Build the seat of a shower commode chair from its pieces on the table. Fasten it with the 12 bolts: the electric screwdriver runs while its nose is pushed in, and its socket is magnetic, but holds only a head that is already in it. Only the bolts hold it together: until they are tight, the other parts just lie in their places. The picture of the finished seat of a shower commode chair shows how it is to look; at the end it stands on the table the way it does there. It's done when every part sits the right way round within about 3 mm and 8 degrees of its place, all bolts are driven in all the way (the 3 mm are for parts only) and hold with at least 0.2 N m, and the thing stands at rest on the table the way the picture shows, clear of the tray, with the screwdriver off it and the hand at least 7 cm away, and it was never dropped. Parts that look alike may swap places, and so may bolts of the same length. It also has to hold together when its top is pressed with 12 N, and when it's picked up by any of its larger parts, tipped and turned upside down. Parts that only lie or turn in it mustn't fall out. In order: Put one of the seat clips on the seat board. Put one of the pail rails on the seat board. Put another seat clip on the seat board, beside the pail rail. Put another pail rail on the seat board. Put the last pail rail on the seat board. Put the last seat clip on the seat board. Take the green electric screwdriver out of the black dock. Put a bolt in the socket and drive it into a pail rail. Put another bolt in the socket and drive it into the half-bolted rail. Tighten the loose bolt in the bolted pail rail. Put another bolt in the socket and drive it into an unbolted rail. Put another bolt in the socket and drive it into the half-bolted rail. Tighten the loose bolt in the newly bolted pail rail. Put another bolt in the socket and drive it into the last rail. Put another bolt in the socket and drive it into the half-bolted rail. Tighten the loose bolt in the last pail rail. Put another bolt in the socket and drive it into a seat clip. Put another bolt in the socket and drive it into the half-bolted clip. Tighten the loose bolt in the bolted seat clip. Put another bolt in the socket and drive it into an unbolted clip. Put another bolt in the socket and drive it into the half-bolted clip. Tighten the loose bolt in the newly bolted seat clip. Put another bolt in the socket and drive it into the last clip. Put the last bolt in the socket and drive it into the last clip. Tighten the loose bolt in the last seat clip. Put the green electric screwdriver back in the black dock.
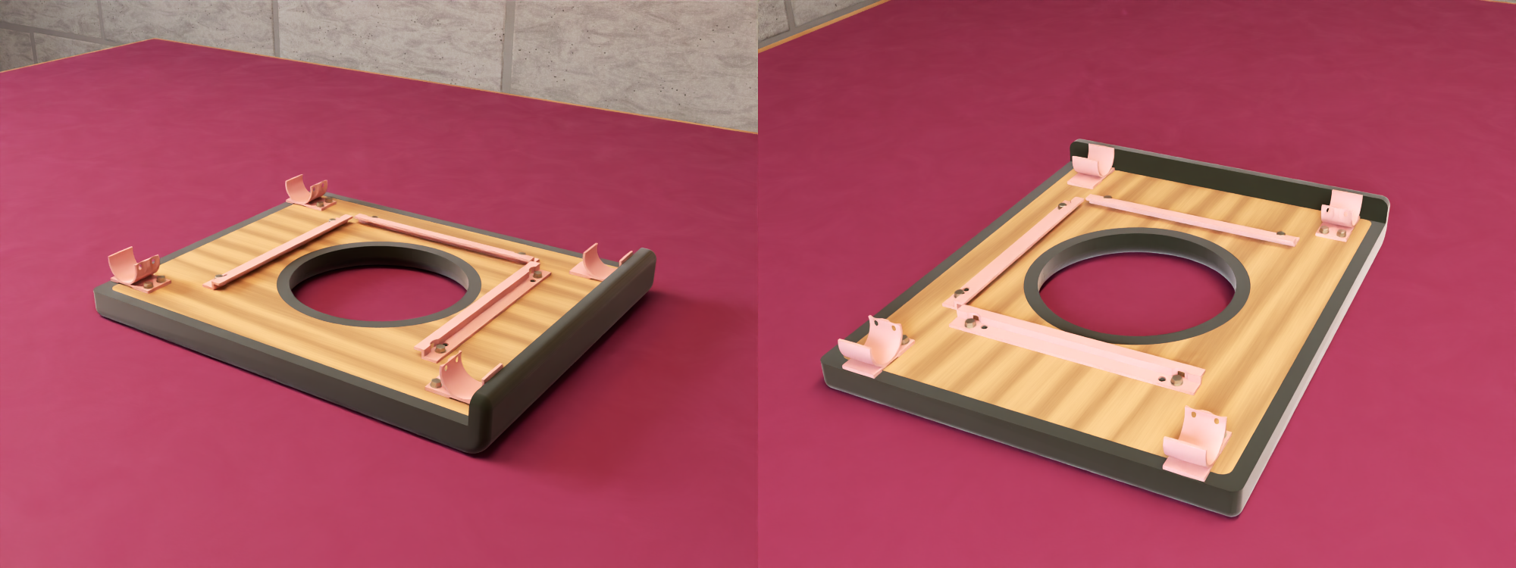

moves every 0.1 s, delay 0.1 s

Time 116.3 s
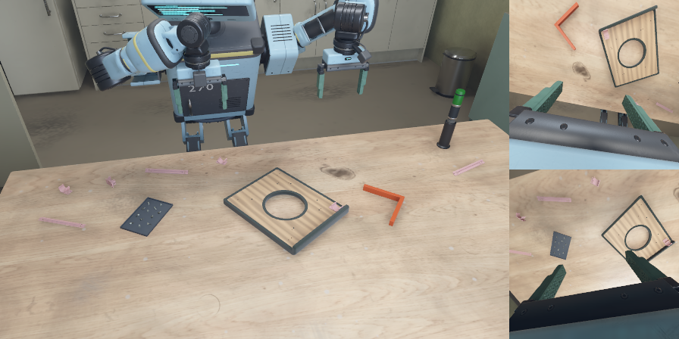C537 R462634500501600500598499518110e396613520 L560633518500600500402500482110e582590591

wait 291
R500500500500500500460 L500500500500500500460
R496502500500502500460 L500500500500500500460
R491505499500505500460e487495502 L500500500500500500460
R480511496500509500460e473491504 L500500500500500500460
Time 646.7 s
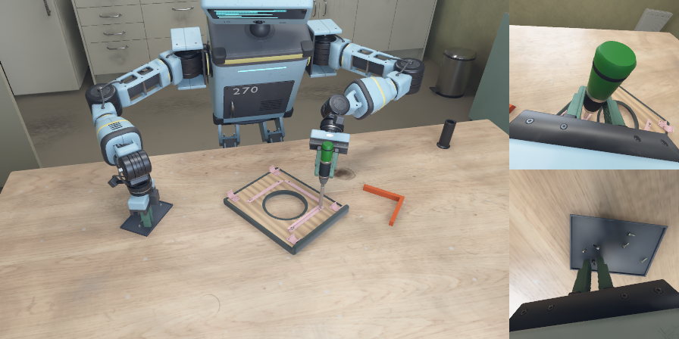C537 R417716472500600500504500600012e380648538 L547678480478556420403500526031e624641564

L500500500
R500500500500500500495 L500501501
R500500500 L501502501
hold
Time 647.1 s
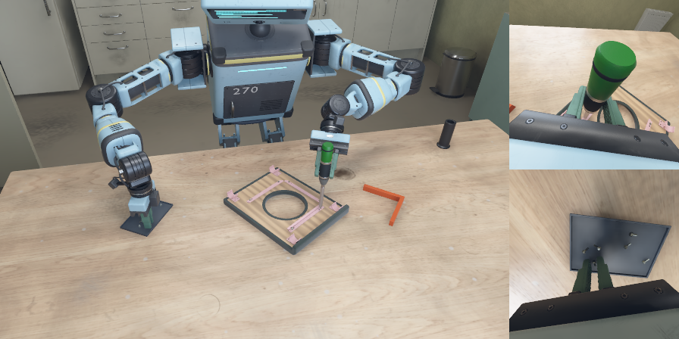C537 R417717472500600500504500600007e380648538 L547678480478556420403500526031e624641564

L501502500
hold
R500499501500501500497
R499499503
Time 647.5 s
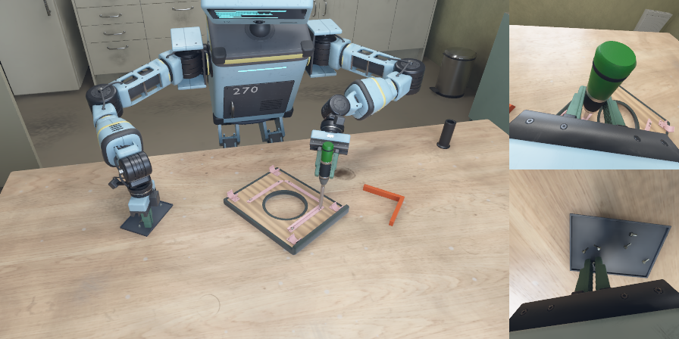C537 R417717472500600500504500600006e380648538 L547678480478555420403499526031e624641565

R497499506
R496500509
R497500509 L500502500500499499500
R497500506
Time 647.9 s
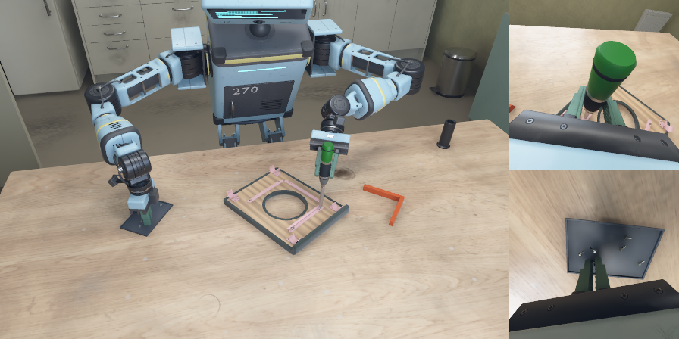C537 R416717475500600499505501600006e377648541 L547678480478556420403499526031e624641564

R498501503
R500501501500499500506
hold
R500500500
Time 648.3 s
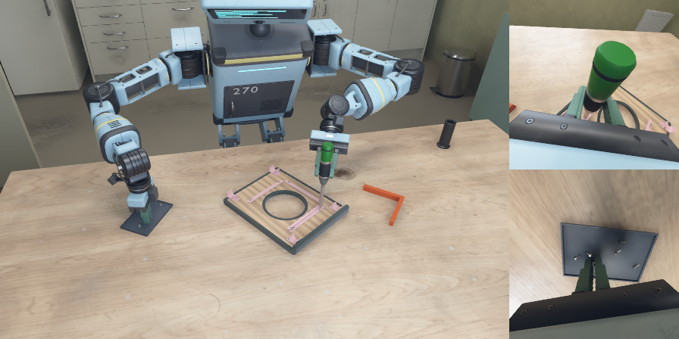C537 R415717476500600499504501600012e377648542 L547678480479555419403500525031e624641564

hold
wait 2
R500499500
R500496500
R501492500500501500503
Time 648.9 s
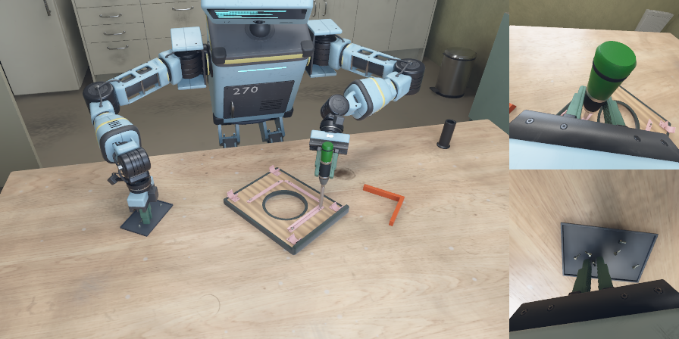C537 R415716476500600499504501600012e376648542 L547678480479555419403500525031e624641564

R506492500
R510494499500500500494
R508497499
hold
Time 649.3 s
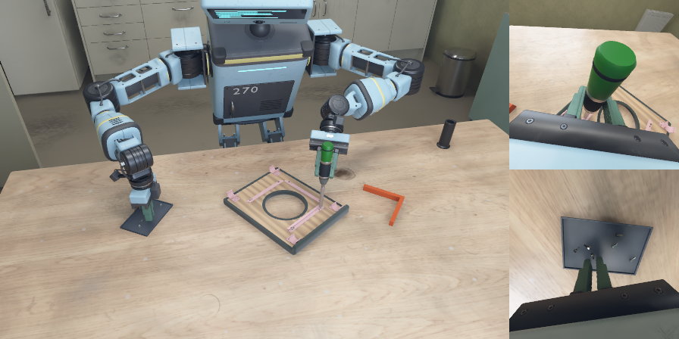C537 R418714476500600499505501600009e377647541 L547678480479555419403500525031e624641564

hold
hold
hold
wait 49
R500502499501499500500 L500501500
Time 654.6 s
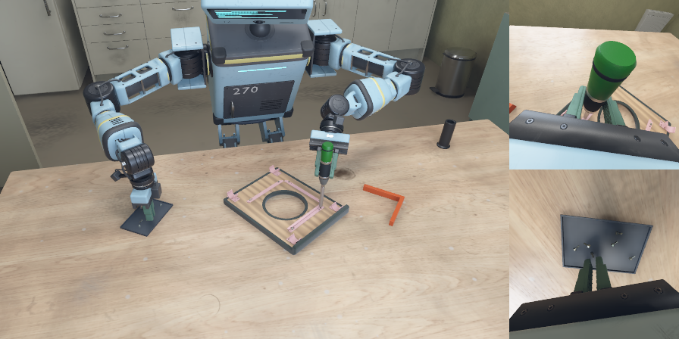C537 R418714476500600499505501600009e377647541 L547678480479555419403500525031e624641564

R500505500501497499500 L500500500
R500507500500497499500 L501499500
R499506500500498500500 L501499501
R500505501
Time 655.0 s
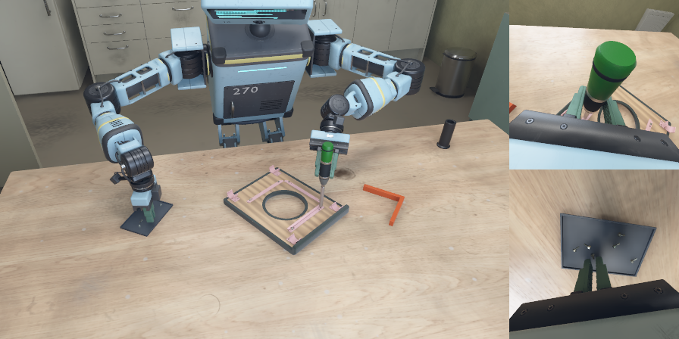C537 R418716476501600500501500600009e378648541 L547679480479556420403500525031e624641564

R501504501
R501503500 L500499500e500496501
L500500500
R500501500 L500501501
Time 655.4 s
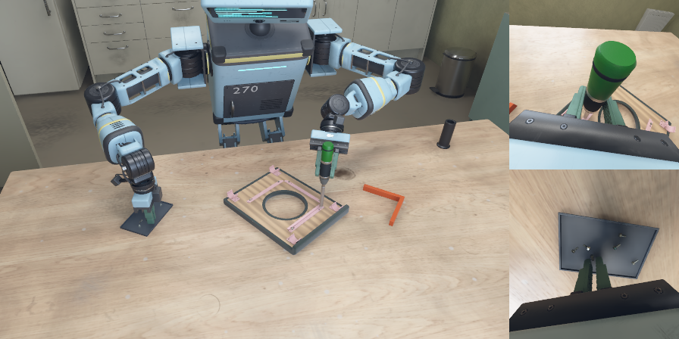C537 R418717476500600500501500600009e378647540 L547679480479556420403500525031e624640565

L500504502
hold
hold
R500501500500500500491
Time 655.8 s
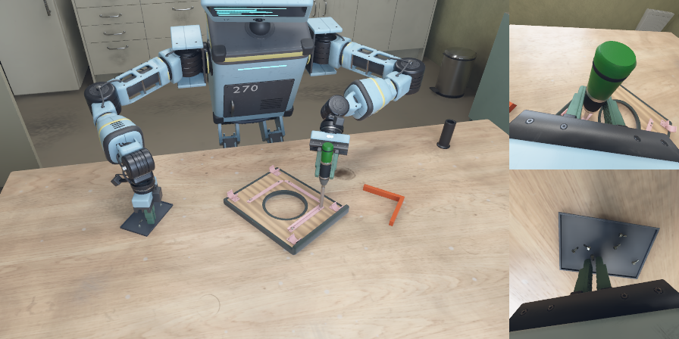C537 R418717476500600500501500600008e378648541 L547679480479556420403500525031e624640565

hold
hold
hold
hold
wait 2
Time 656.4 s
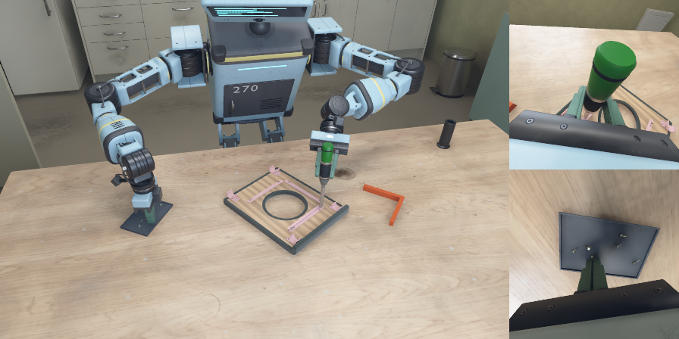C537 R418717476500600500501500600002e378648540 L547679480479556420403500525031e624640565

hold
hold
hold
hold
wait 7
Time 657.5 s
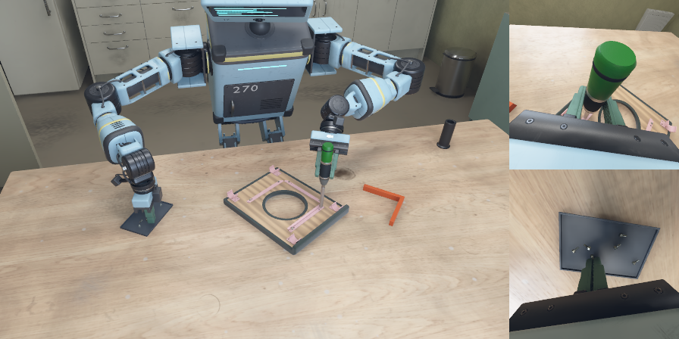C537 R418717476500600500501500600002e378648540 L547679480479556420403500525031e624640565

L500500500
L500501499
L500501498
hold
L499500499
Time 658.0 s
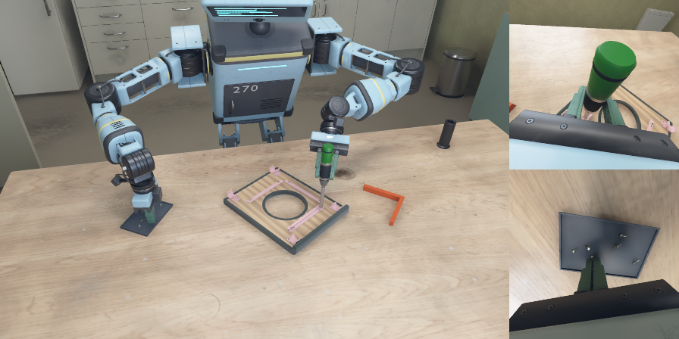C537 R418717476500600500501500600002e378648540 L547680480479556420403500525031e624641564

L499500499
hold
L500500499
hold
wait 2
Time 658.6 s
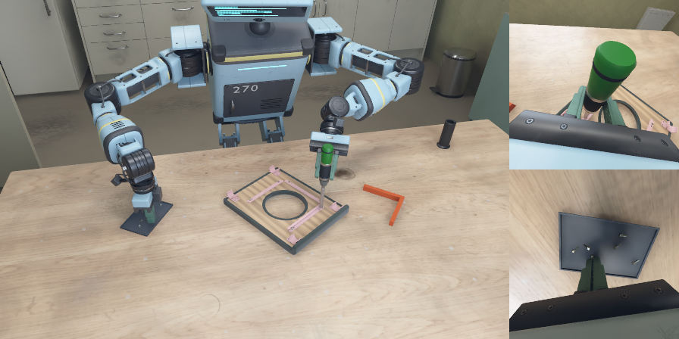C537 R418717476500600500501500600002e378648540 L547680479479556420403500525031e624640564

hold
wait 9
L500499500
L500498500
hold
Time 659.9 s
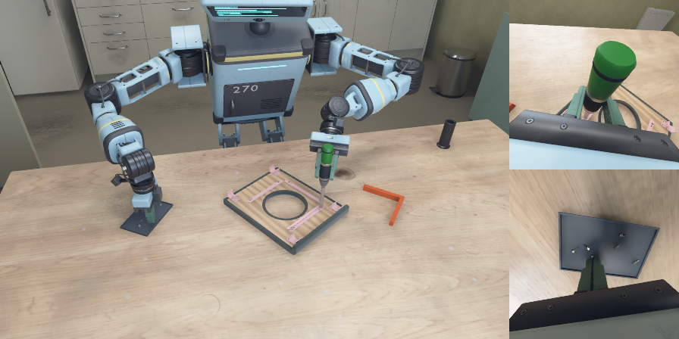C537 R418717476500600500501500600002e378648540 L547680480479556420403500525031e624641564

L499499499
hold
L500501500
L500501500
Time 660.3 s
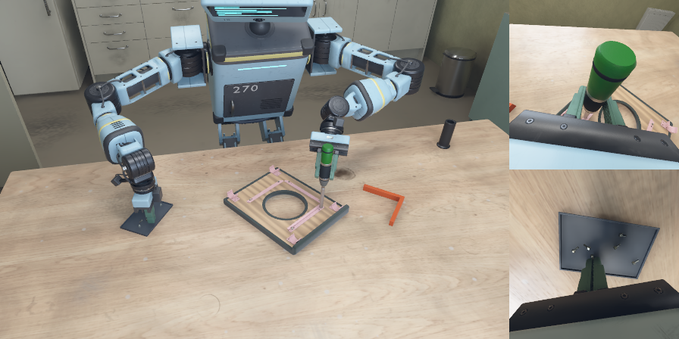C537 R418717476500600500501500600002e378648540 L547680479479556420403500525031e624641564

hold
L499501499
hold
hold
